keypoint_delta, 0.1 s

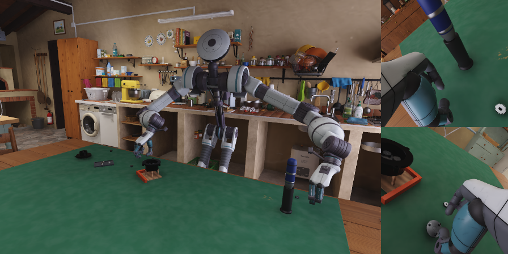R -289 489 1333, -2 100 -2, -72 -3 -69, 19, tips 24 31 133, 25 85 135, 9 55 92. L 537 489 839, 0 100 0, 69 0 72, 11, tips 24 -36 133, 26 -81 135, 8 -54 93. Base. Camera 531, 1 21 98, 100 -2 0

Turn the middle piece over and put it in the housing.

R508514502502500502493500499t500500500i500500500m500500500 L500500500503500503497500497t500501501i500500500m500500500 B500500500
